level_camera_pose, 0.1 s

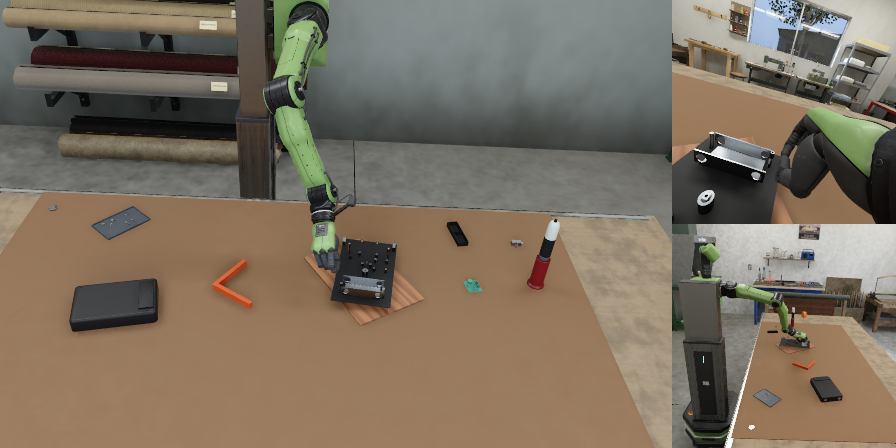R 51 1117 1268, 28 90 -32, -22 -27 -94, 0, tips 18 39 106, 19 51 108, 6 45 63, -10 43 56. Base. Camera 1953, 3 60 80, 100 -4 0
R513779567528590468478473406000t500500500i500500500m500500500r500500500 B500500500

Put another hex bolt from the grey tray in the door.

R513781567531592474480480404000t500506497i501493495
